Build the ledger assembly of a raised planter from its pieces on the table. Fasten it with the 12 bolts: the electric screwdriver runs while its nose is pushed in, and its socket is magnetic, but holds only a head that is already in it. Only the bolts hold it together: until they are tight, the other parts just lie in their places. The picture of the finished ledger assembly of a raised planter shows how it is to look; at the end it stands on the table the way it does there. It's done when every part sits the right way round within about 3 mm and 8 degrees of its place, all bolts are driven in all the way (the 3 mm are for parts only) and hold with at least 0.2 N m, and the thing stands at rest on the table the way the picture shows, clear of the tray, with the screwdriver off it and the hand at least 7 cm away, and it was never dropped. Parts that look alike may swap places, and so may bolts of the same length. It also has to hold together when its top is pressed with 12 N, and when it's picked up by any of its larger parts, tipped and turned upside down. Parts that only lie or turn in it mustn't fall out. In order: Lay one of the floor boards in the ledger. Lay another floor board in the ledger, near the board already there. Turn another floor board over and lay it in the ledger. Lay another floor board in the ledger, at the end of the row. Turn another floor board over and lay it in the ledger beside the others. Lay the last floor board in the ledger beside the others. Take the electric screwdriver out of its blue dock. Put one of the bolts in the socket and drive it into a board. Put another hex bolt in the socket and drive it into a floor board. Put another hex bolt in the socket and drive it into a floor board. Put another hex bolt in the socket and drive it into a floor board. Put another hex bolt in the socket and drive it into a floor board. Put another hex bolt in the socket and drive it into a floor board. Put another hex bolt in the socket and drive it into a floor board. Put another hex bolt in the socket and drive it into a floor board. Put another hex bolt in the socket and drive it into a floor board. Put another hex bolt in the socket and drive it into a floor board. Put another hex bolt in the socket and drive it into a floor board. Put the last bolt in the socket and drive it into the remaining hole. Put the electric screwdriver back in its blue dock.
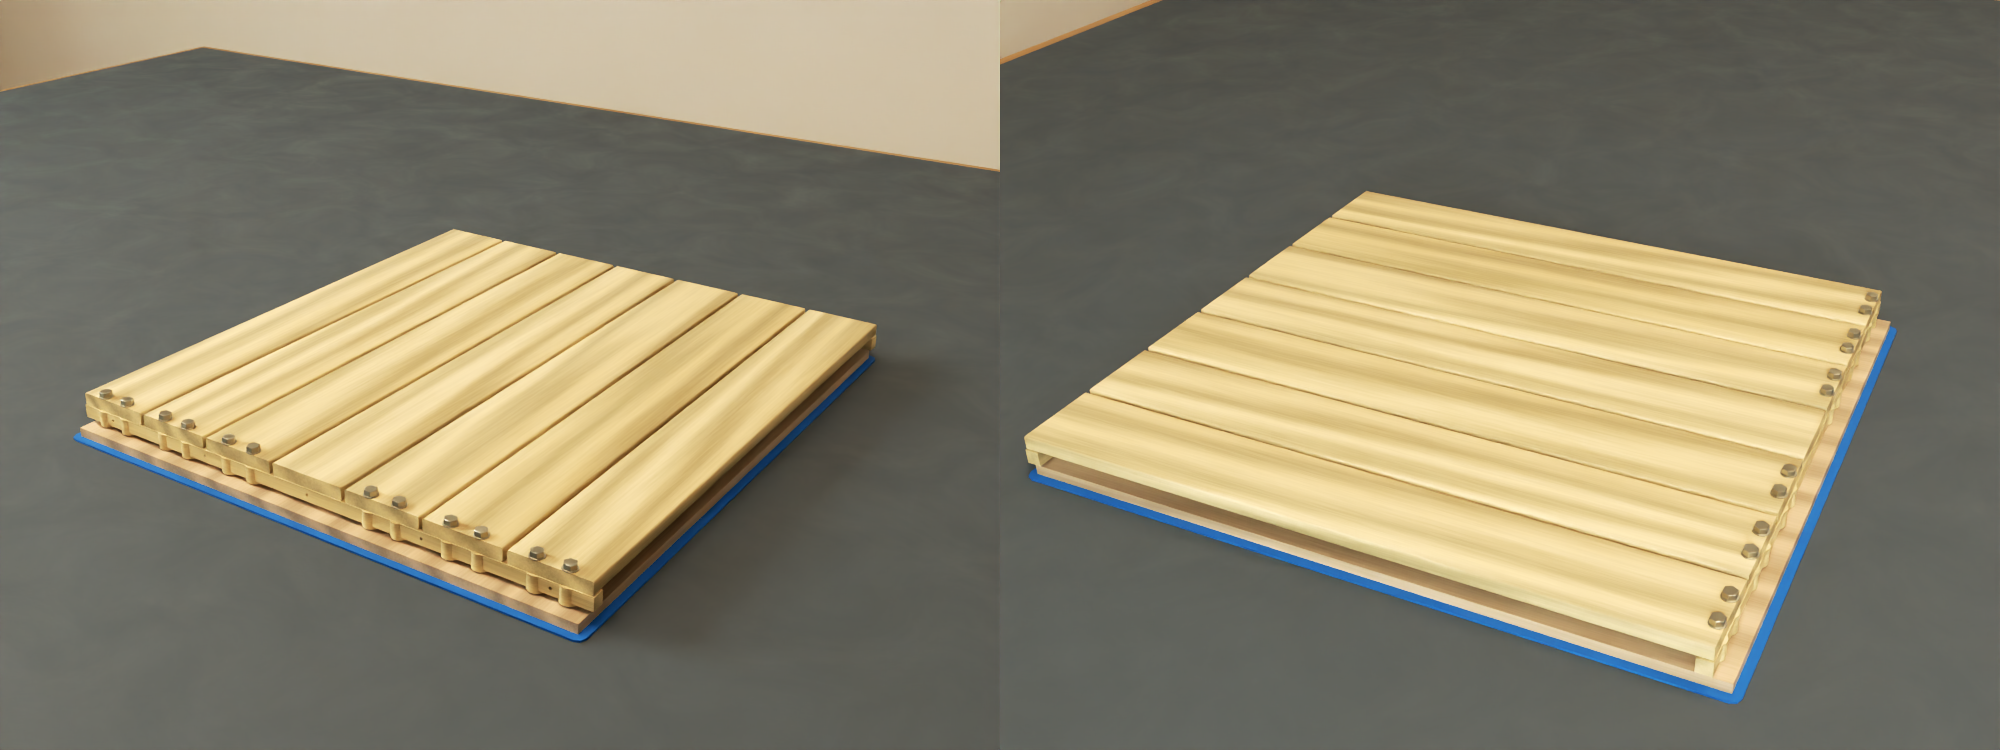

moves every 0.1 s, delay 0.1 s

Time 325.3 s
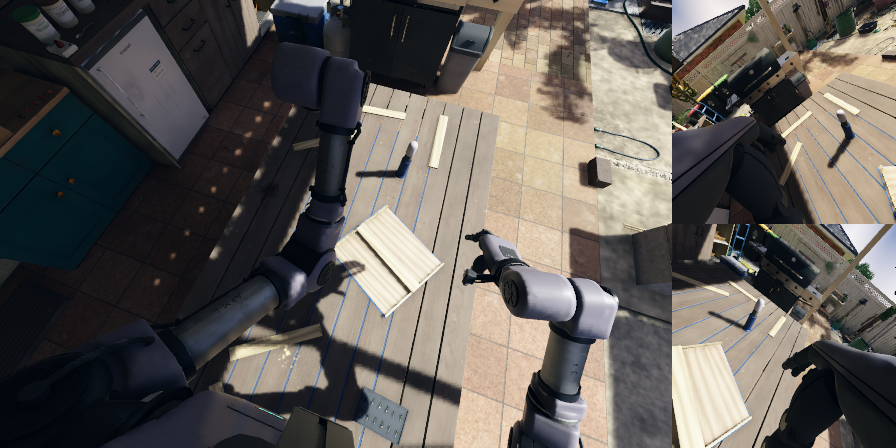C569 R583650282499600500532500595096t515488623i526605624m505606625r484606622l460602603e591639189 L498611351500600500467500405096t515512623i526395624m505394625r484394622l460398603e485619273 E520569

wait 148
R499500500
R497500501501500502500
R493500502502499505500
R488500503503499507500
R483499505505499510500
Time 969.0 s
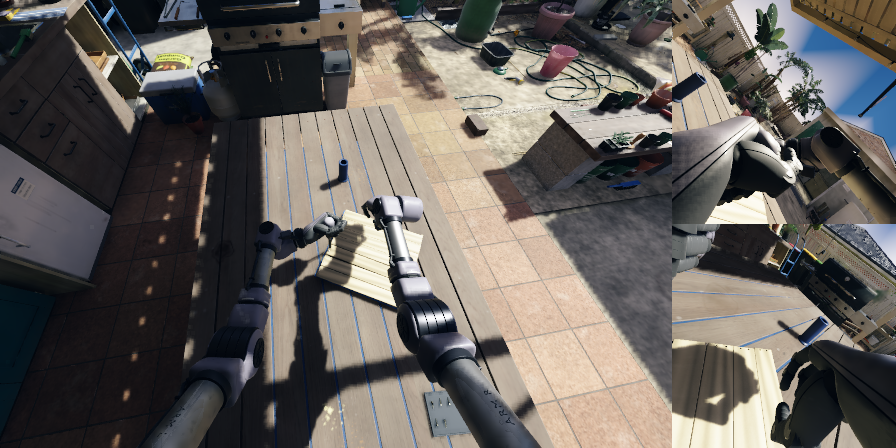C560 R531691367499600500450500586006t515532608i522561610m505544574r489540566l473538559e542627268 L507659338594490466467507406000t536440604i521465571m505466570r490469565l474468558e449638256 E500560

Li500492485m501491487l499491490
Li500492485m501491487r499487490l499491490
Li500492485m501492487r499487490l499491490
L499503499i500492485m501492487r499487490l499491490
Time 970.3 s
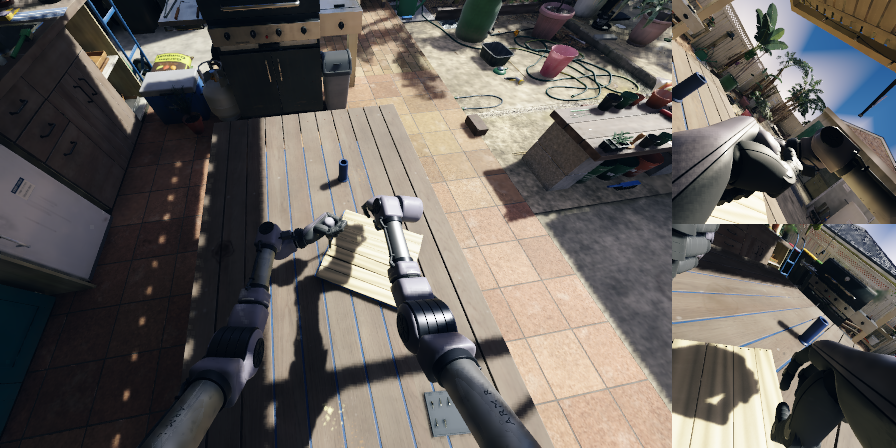C560 R531691367499600500450500586006t515532608i522561610m505544574r489540566l473538559e542627268 L507659338594490466467508406000t536440604i521465571m505466570r490469565l474468558e449638256 E500560

Li500492485m501491487r499487490l499491490
Li500492485m501491487r499487491l499491490
Li500492485m501491487r499487491l499491490
Li500492485m501491487r499487491l499491490
Li500492485m501491487r499487490l499491490
Li500492485m501491487r499487490l499491490
Li500492485m501491487r499487490l499491490
Li500492485m501491487r499487490l499491490
Li500492485m501491487r499487491l499491490
Li500492485m501491487r499487491l499491490
Li500492485m501491487r499487491l499491490
Li500492485m501491487r499487490l499491490
Li500492485m501491487r499487490l499491490
Li500492485m501491487r499487490l499491490
Li500492485m501491487r499487490l499491490
Li500492485m501491487r499487490l499491490
Li500492485m501491487r499487491l499491490
Li500492485m501491487r499487491l499491490
Li500492485m501491487r499487491l499491490
Li500492485m501492487r499487490l499491490
Li500492485m501492487r499487490l499491490
Li500492485m501491487r499487490l499491490
R501500495500499500500 L499501499i500492485m501491487r499487490l499491490
R507500479500493500500 L499497500i500492485m501491487r499487491l499491490
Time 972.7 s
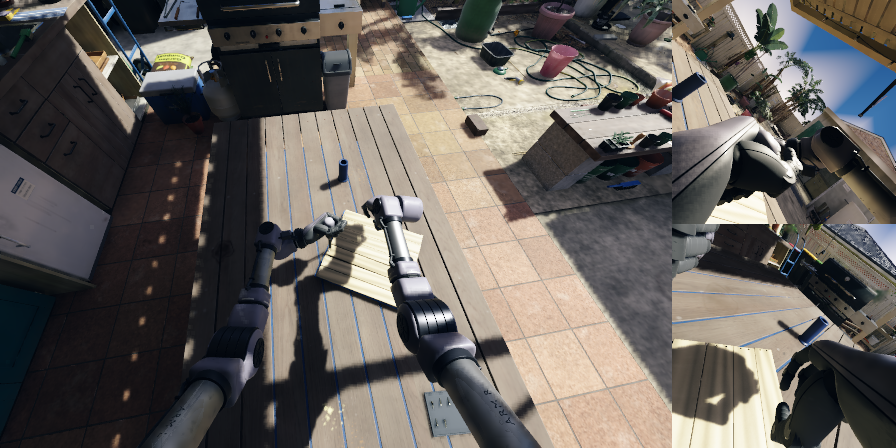C560 R531690367499600500449500586006t515532608i522561610m505544574r489540566l473538559e542627268 L507659338594490466467508406000t536440604i521465571m505466570r490469565l474468558e449638256 E500560

R513501463500487500500 L499491500i500492485m501491487r499487491l499491490
R516500455500483500500 L499482500i500492485m501491487r499487491l499491490
R516499454499482500500 L496473499i500492485m501491488r499487490l499492490
R518499453499482500500 L486470494i500492485m501491488r499487490
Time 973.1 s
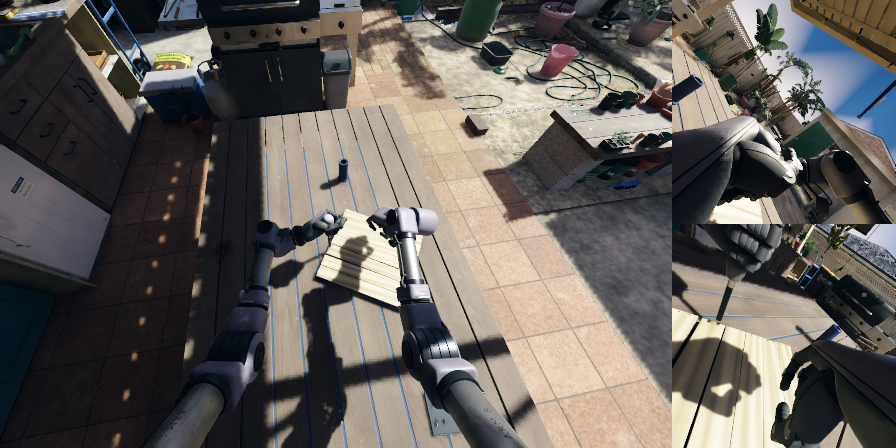C560 R537690351500600501433500575006t515532608i522561610m505544574r489540566l473538559e546638257 L507653338593489466467507406000t536440604i521465571m505466570r490469565l474468558e449639254 E500560

R518500452499482501500 L476473488i500492485m501491488r499487490
R518501451499481501500 L468474484i500492485m501491488r499487491l499491490
R518501453499481500500 L466475483i500492485m501491488r499487491l499491490
R519500454499482500500 L465475482500500499500i500492485m501491488r499487491l499491490
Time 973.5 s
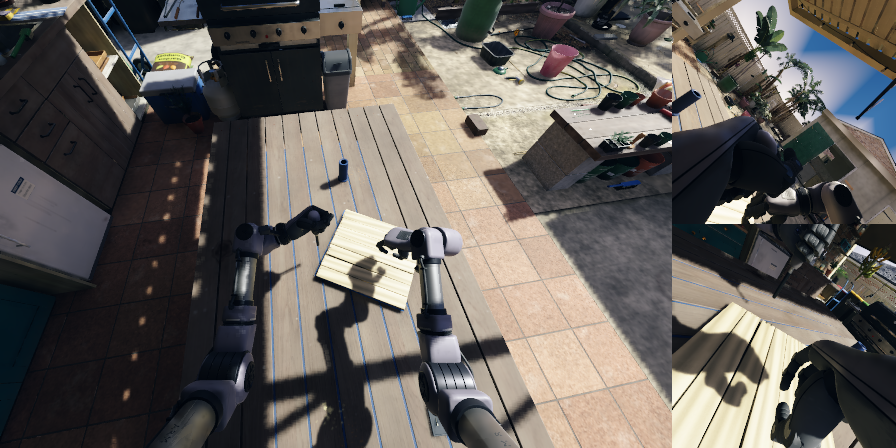C560 R545690330500600501416500554006t515532608i522561610m505544574r489540566l473538559e555647242 L495642332594490466467507406000t536440604i521465571m505466570r490469565l474468558e444645245 E500560

R519500454499482501500 L466477483i500492485m501491488r499487491l499491490
R518501454499482501500 L471480485i500492485m501491488r499487491l499491490
R518501453499482500500 L477483489i500492485m501491488r499487491l499491490
R518501453499482500500 L488491494i500492485m501491488r499487491l499491490
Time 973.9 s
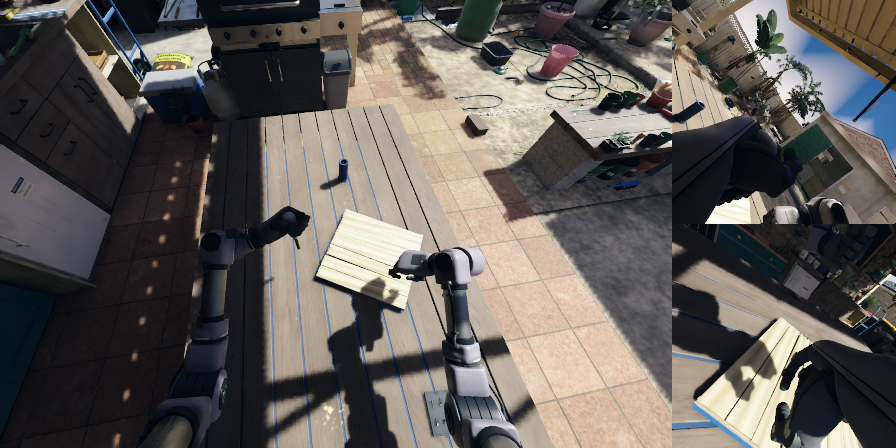C560 R553690310500600501404499529006t515532608i522561610m505544574r489540566l473538559e567651228 L482632325594489467467507406000t536439604i521465571m505466570r490469565l474468558e431648237 E500560

R518502452499482501500 Li500492485m501491488r499487491l499491490
R519501452499482501500 Li500492485m501491488r499487491l499491490
R519500453499482500500 Li500492485m501491488r499487491l499491490
R519501452499482500500 Li500492485m501491488r499487490l499491490
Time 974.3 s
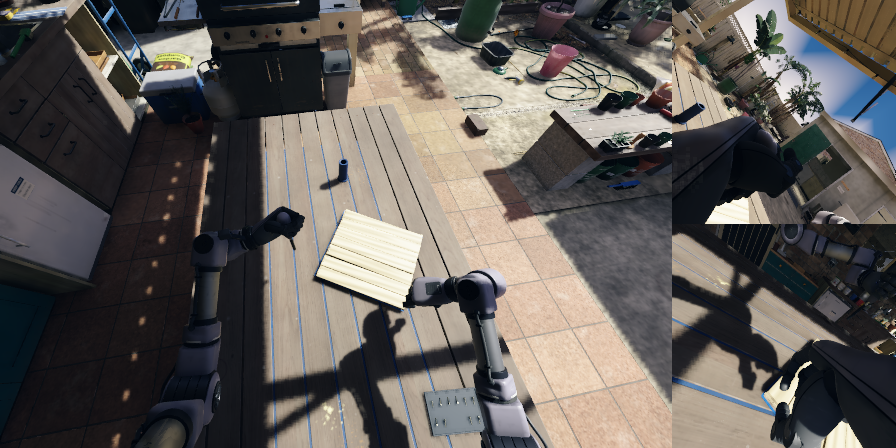C560 R562690289500600501400500503006t515532608i522561610m505544574r489540566l473538559e582651213 L480631324594489466467507406000t536439604i521465571m505465570r490469565l474468558e427648235 E500560

R519501450499482501500 Li500492485m501491488r499487490l499491490
R518500451499482501500 Li500492485m501491488r499487491l499491490
R518499451499481500500 Li500492485m501491488r499487491l499491490
R517499452499482500500 Li500492485m501491488r499487491l499491490
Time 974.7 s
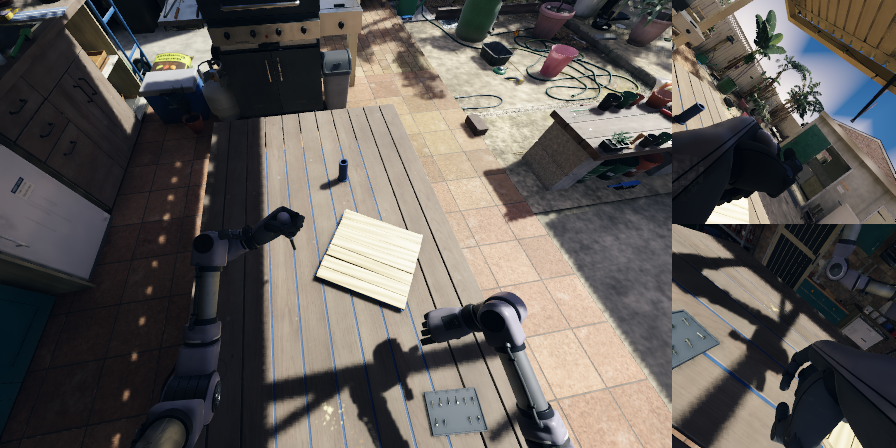C560 R570690267500600500403500475006t515532608i522561610m505544574r489540566l473538559e598643198 L480631324593488466467507406000t536439604i521465571m505466570r490469565l474468558e427648236 E500560

R518500452499482500500 Li500492485m501491488r499487491l499491490
R519500453499483501500 L500499500i500492485m501491488r499487491l499491490
R518501453500483501500 Li500492485m501491488r499487491l499491490
R516503455500483500500 Li500492485m501491488r499487491l499491490
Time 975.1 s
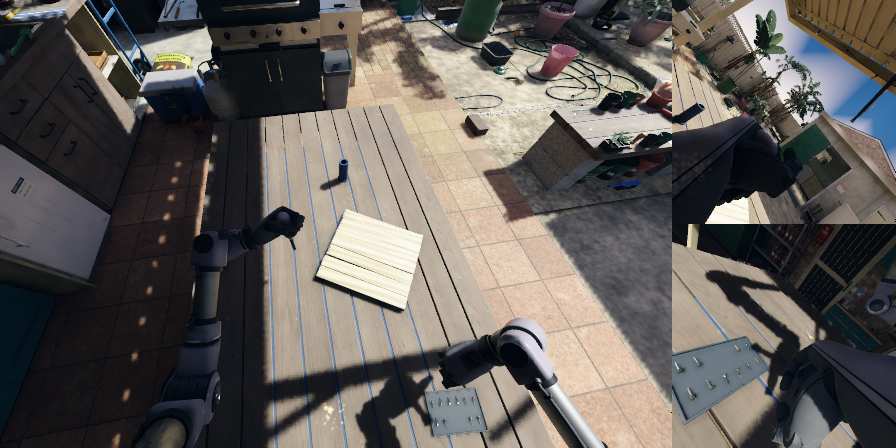C560 R578690246500600500413500450006t515532608i522561610m505544574r489540566l473538559e615628186 L480631324593488466467507406000t536439604i521465571m505466570r490469565l474468558e427648236 E500560

R513507461499485500500 L500500500i500492485m501491488r499487491l499491490
R509516475499490500500 Li500492485m501491488r499487490l499491490
R506525487500495500500 Li500492485m501491488r499487490l499491490
R501528496 Li500492485m501491488r499487491l499491490
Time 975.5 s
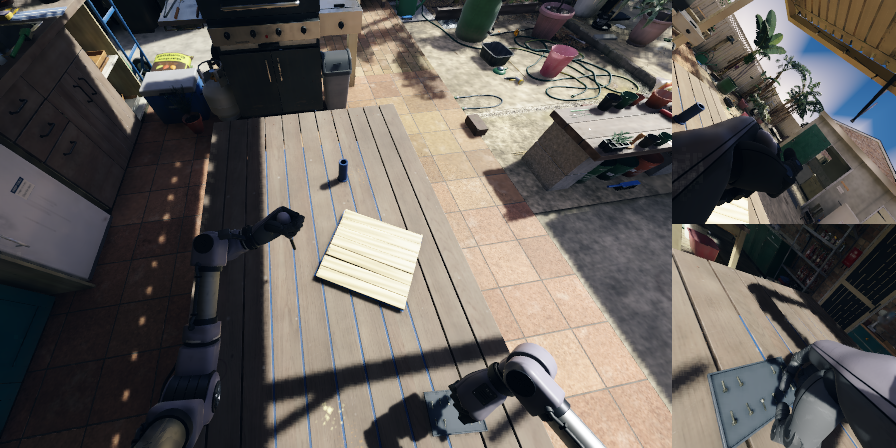C560 R584697231499600500424500435006t515532608i522561610m505544574r489540566l473538559e618621177 L480631324593488466467507406000t536439604i521465571m505466570r490469564l474468558e427648236 E500560

R500523500 Li500492485m501491488r499487491l499491490
R500513501 Li500492485m501491488r499487491l499491490
Li500492485m501491488r499487491l499491490
Li500492485m501491488r499487491l499491490
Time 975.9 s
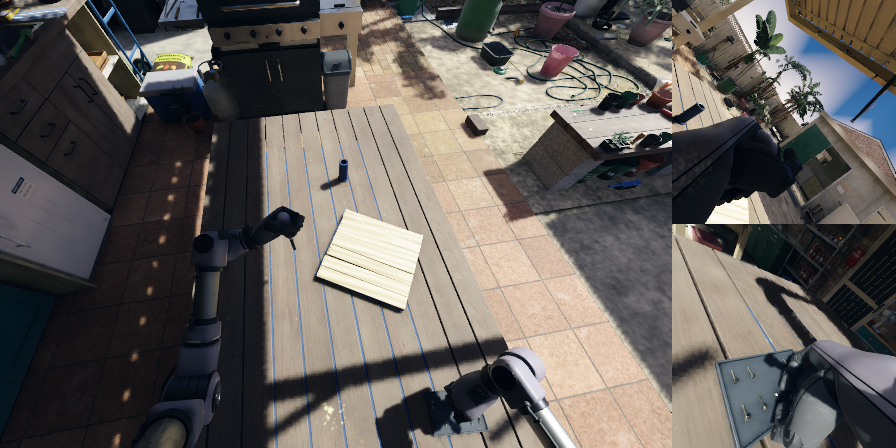C560 R584704231499600500424500435006t515532608i522561610m505544574r489540566l473538559e611628176 L480631324593488466467507406000t536439604i521465571m505466570r490469565l474468558e427648235 E500560

Li500492485m501491488r499487491l499491490
Li500492485m501491488r499487491l499491490
Li500492485m501491488r499487491l499491490
Li500492485m501491488r499487490l499491490
Li500492485m501491488r499487490l499491490
Li500492485m501491488r499487491l499491490
Li500492485m501491488r499487491l499491490
Li500492485m501491488r499487491l499491490
Li500492485m501491488r499487491l499491490
Li500492485m501491488r499487491l499491490
Li500492485m501491488r499487491l499491490
Li500492485m501491488r499487491l499491490
Li500492485m501491488r499487491l499491490
Li500492485m501491488r499487490l499491490
Li500492485m501491488r499487490l499491490
Li500492485m501491488r499487491l499491490
R498503500 Li500492485m501491488r499487491l499491490
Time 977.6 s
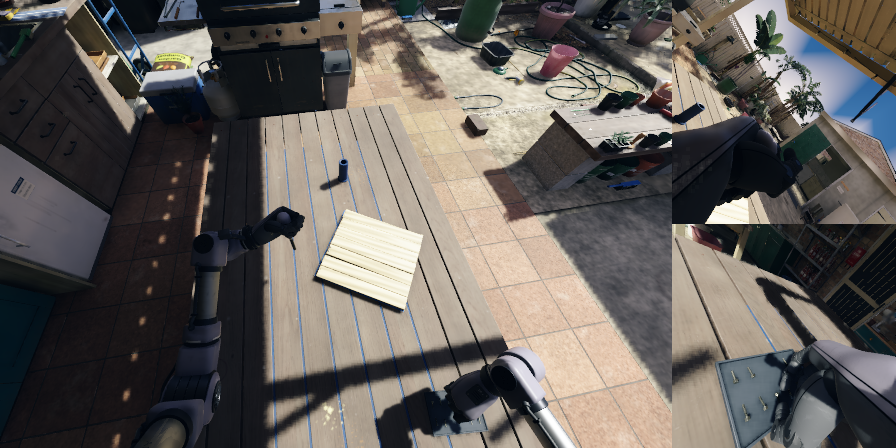C560 R584703231500600500424500435006t515532608i522561610m505544574r489540566l473538559e610628176 L480631324593488466467507406000t536439604i521465571m505466570r490469564l474468558e427648236 E500560

R496505500 Li500492485m501491488r499487491l499491490
R496503500500501500500 Li500492485m501491488r499487491l499491490
Li500492485m501491488r499487491l499491491
Li500492485m501491488r499487491l499491491
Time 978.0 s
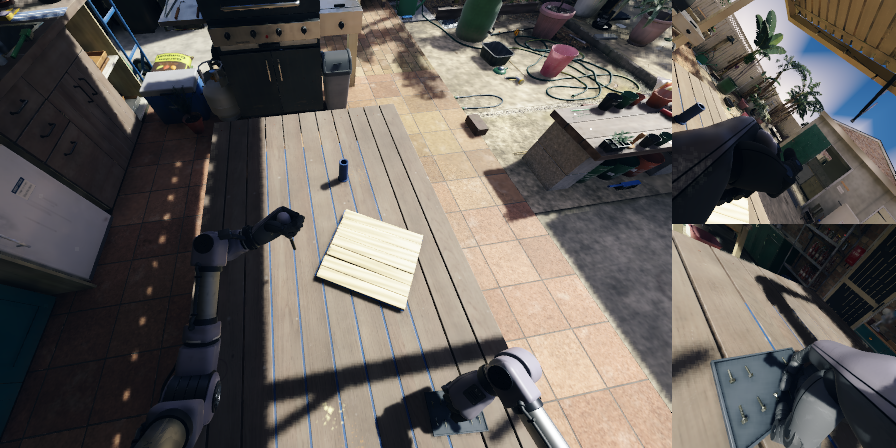C560 R583705231499600500424500435006t515532608i522561610m505544574r489540566l473538559e608630175 L480631324593488466467507406000t536439604i521465571m505465570r490469565l474468558e427648236 E500560

R500500500 Li500492485m501491488r499487491l499491490
Li500492485m501491488r499487490l499491490
R500501500 Li500492485m501491488r499487490l499491490
R500503500 Li500492485m501491488r499487490l499491490
R500504500 Li500492485m501491488r499487491l499491490
R500505500 Li500492485m501491488r499487491l499491490
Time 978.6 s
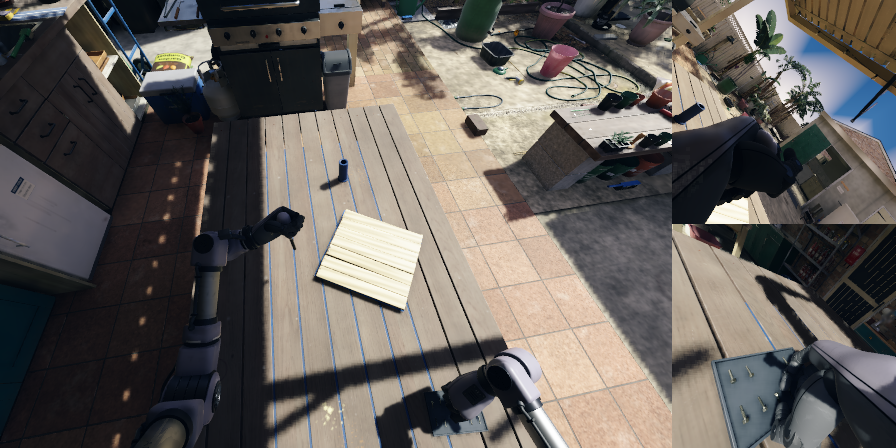C560 R582706231499600500424500435006t515532608i522561610m505544574r489540566l473538559e607631175 L480631324593488466467507406000t536439604i521465571m505465570r490469564l474468558e427648236 E500560

R501505500 Li500492485m501491488r499487491l499491490
R500504501 Li500492485m501491488r499487491l499491490
R500503501 Li500492485m501491488r499487491l499491490
R500500500 Li500492485m501491488r499487490l499491490
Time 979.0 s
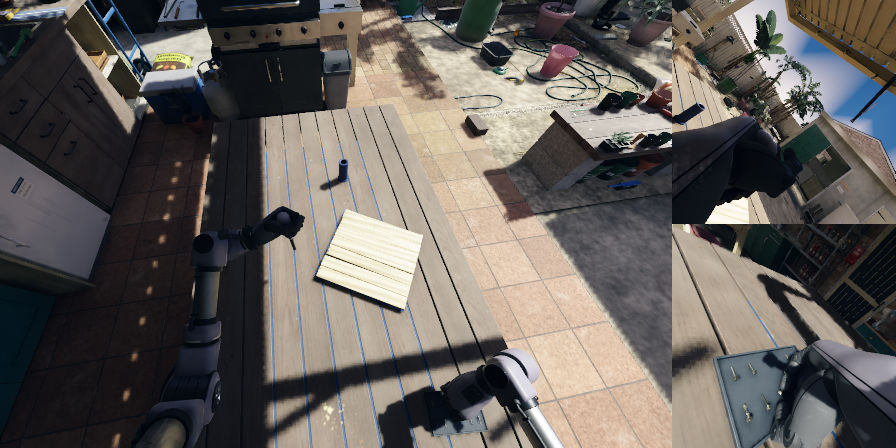C560 R583707231499600500424500435006t516532608i522561609m505544574r489540566l473538559e605632175 L480631324593488466467507406000t536439604i521465571m505465570r490469565l474468558e427648236 E500560

Li500492485m501491488r499487490l499491490
Li500492485m501491488r499487490l499491490
Li500492485m501491488r499487491l499491490
Li500492485m501491488r499487491l499491490
Li500492485m501491488r499487491l499491490
Rt500503500i500498500 Li500492485m501491488r499487491l499491490
Ri500498499 Li500492485m501491488r499487491l499491490
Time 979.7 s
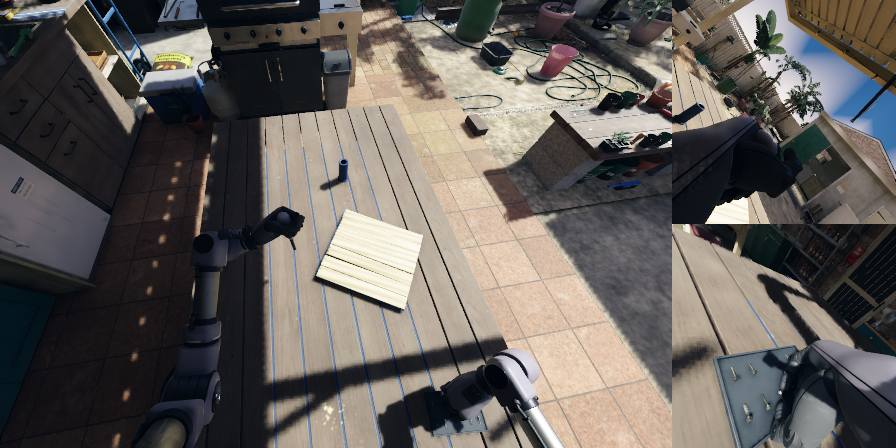C560 R583707231500600500424500435006t516532608i522561609m505544574r489540566l473538559e606632175 L480631324593488466467507406000t536439604i521465571m505465570r490469565l474468558e427648236 E500560

R500501501t500505498i499496498m500500498r500500498l500500498 Li500492485m501491488r499487491l499491490
Rt501506498i500495498m500500497r500500497 Li500492485m501491488r499487490l499491490
R499501500m500500497l500500497 Li500492485m501491488r499487490l499491490
Rt500503499i500497499m500500497r500500497 Li500492485m501491488r499487490l499491490
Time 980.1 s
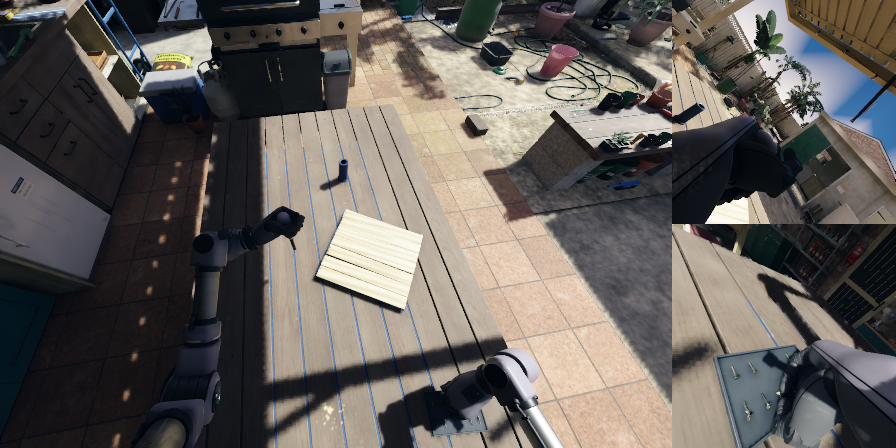C560 R583707231500600500424500435000t516537607i522556608m505544572r489540564l473538558e605632175 L480631324593488466467507406000t536439604i521465571m505465570r490469564l474468558e427648236 E500560

R500502500t499497502i500501502m500500503r500500503l500500502 Li500492485m501491488r499487491l499491490
Rt499497502 Li500492485m501491488r499487491l499491490
R500502500t500500501i500499501m500500502r500500502l500500501 Li500492485m501491488r499487491l499491490
Rt501504499i500496499m500500497r500500497l500500498 Li500492485m501491488r499487491l499491490
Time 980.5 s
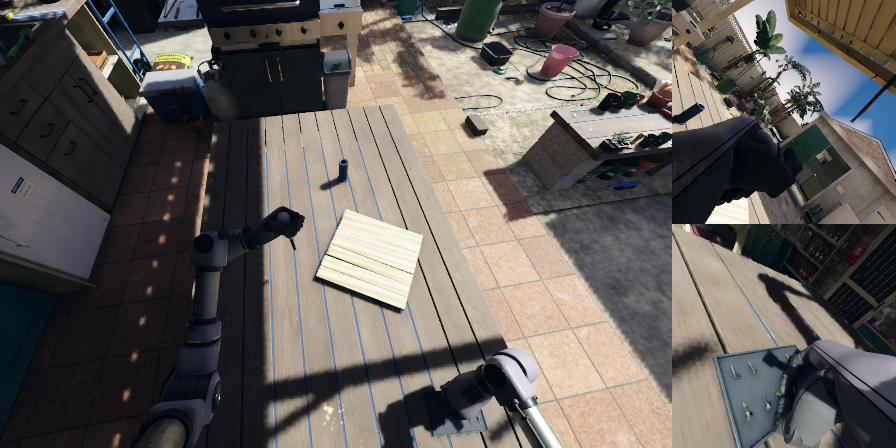C560 R583708231500600500424500435000t516538607i522555608m505544574r489540566l473538559e605632175 L480631324593488466467507406000t536439604i521465571m505465570r490469565l474468558e427648236 E500560

R500502500r500500497 Li500492485m501491488r499487491l499491490
Rt500504499m500500497r500500497l500500498 Li500492485m501491488r499487491l499491490
Rm500500497r500500497l500500498 Li500492485m501491488r499487491l499491490
Ri500497499m500500497l500500498 Li500492485m501491488r499487490l499491490
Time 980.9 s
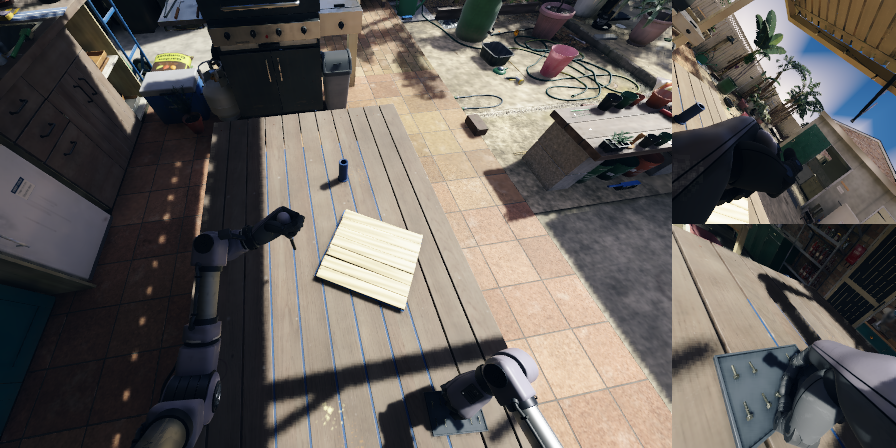C560 R583708231500600500424500435000t516540606i521553608m505544570r489540562l473538556e605632175 L480631324593488466467507406000t536439604i521465571m505465570r490469565l474468558e427648235 E500560

Rm500500497r500500497l500500498 Li500492485m501491488r499487490l499491490
Rm500500497r500501497l500501498 Li500492485m501491488r499487490l499491490
Rm500500497l500501498 Li500492485m501491488r499487491l499491490
R500501500t501504499m500500497r500501498l500501498 Li500492485m501491488r499487491l499491490
